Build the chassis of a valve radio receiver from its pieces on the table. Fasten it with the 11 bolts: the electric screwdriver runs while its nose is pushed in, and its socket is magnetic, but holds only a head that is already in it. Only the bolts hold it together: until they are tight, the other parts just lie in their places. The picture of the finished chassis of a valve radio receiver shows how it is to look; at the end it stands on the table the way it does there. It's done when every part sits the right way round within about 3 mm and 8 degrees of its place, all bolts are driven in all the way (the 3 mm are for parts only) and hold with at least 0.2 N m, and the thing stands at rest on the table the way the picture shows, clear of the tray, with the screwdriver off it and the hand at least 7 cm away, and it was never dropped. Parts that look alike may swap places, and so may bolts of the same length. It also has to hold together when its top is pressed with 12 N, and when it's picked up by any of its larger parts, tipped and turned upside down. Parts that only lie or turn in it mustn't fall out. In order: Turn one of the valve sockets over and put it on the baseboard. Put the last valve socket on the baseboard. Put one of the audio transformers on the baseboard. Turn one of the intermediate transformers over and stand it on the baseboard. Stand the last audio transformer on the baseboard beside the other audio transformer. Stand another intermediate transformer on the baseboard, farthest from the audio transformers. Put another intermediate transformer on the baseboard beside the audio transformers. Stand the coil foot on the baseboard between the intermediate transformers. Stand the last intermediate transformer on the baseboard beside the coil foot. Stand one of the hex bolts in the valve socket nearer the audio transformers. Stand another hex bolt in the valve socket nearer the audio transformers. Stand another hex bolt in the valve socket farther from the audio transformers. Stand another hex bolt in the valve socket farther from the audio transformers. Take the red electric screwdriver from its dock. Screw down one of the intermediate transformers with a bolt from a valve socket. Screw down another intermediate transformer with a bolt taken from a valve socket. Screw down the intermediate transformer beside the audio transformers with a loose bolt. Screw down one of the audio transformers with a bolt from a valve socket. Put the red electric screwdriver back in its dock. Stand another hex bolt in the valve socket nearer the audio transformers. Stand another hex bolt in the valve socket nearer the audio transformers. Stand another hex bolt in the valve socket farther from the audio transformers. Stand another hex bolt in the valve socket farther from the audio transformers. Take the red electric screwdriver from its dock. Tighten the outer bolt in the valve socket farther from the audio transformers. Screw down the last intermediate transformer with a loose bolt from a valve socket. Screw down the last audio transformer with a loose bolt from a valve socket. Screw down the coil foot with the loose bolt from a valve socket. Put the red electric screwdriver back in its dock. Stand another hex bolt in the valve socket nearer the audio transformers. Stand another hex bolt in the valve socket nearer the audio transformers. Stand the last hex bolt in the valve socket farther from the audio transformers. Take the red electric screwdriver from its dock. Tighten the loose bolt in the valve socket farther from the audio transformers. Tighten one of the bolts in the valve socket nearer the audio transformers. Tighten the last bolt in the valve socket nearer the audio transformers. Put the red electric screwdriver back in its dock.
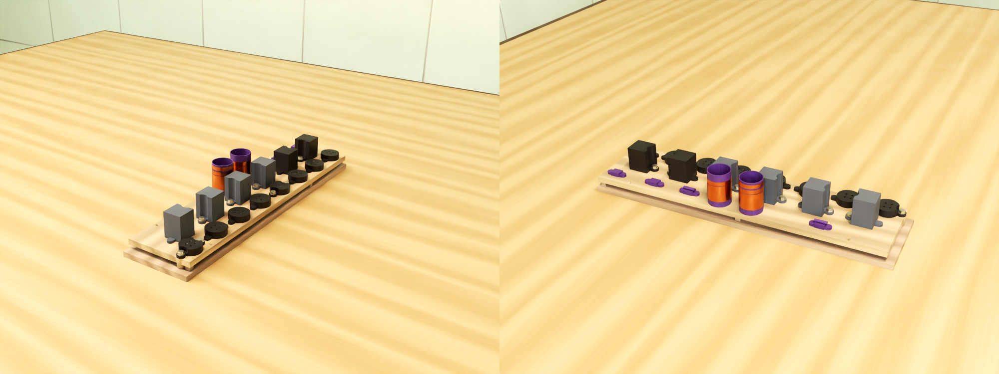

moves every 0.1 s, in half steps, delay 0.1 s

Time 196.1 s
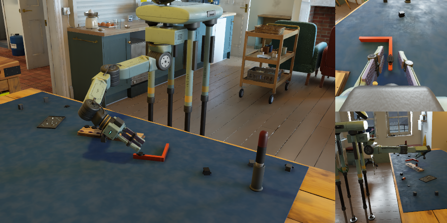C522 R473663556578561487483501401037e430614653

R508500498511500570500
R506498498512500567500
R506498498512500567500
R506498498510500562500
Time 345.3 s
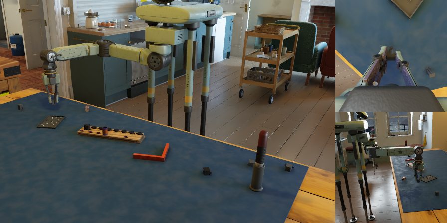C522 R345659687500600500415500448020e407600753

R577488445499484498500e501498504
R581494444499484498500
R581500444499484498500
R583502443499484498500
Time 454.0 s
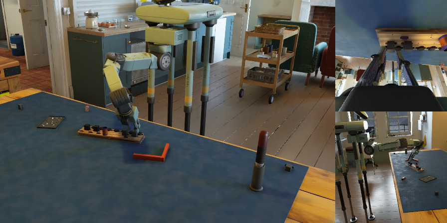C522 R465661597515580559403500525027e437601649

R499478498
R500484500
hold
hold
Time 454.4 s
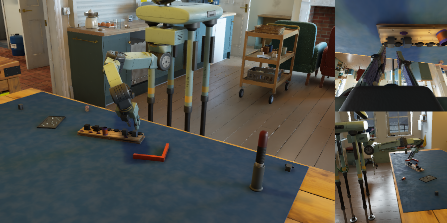C522 R464657597515580559403500525027e437598649

hold
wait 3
B500496500
B500490500
B500484500
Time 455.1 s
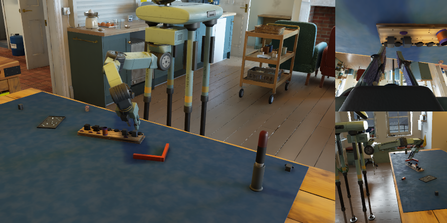C522 R464657597515580559403500525027e437598649

B500478500
B501472501
B501468501
B500465500
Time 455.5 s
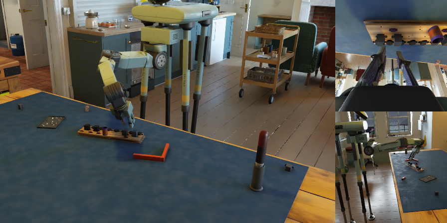C522 R457657602515580559403500524027e429598654

B500463500
B500460501
B501459501
B501459501
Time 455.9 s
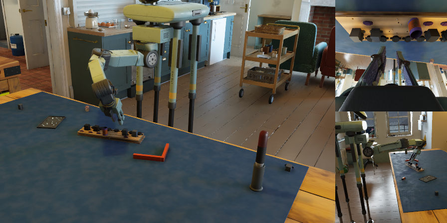C522 R443657610515580559403500524027e415598662

B501461500
B500464500
B500467501
B500470501
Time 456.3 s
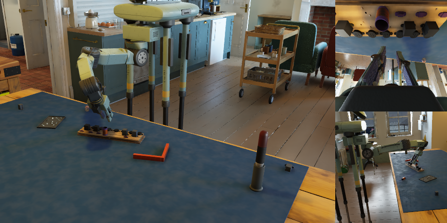C522 R428657619515580559403500524027e401598671

B500475500
B500481500
B500486500
B500493500
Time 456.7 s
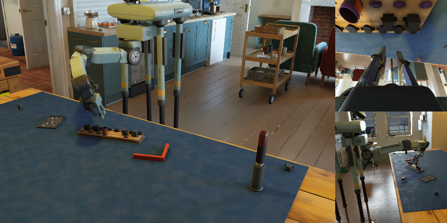C522 R419657625515580559403500524027e391598677

hold
hold
hold
hold
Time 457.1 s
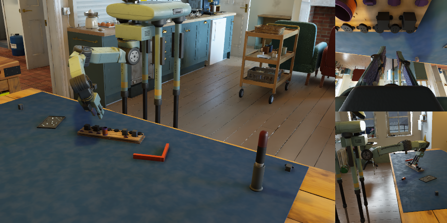C522 R418657626514580559403500524027e390598678

hold
hold
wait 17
R494500502499504502509
R483500507500510508500e493476511
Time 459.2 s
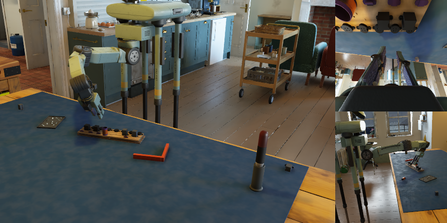C522 R417657626514580559403500524027e390598678

R469498516500520515500
R456498522499530523500e470464532
R438498529497542530500
R423496534497552537500
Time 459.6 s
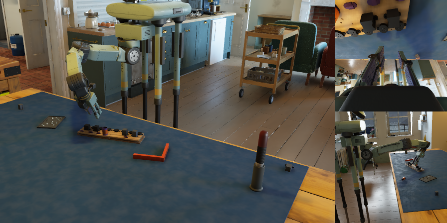C522 R411657629514581556408489538036e386593682

R414494539497558539500
R412496541497562539500
R412496546497564539500
R412498548497564537500
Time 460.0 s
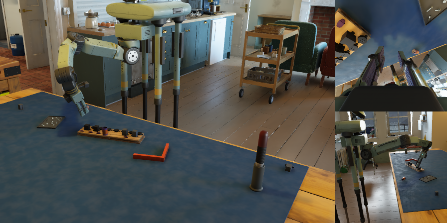C522 R393657637512587548438468572036e376584695

R414496547496564535500e469470570
R410494546496568535500e465490576
R410494546493568533500e463498578
R413496550494568529500e464504580
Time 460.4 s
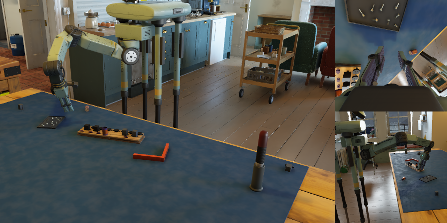C522 R374656648510591540490461592036e369578711

R416494553494568529500e464510580
R418494552494568527500
R415494549493570525500e478508572
R415498543492570523500
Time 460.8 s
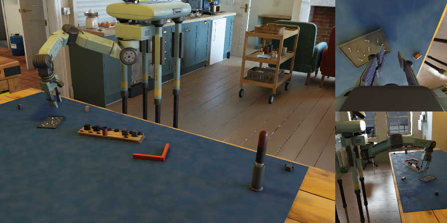C522 R355655659508595530545470584036e362578728

R411500544492572523500e485516559
R410496546494572521500
R412496548493570517500e493506552
R412496546491570517500
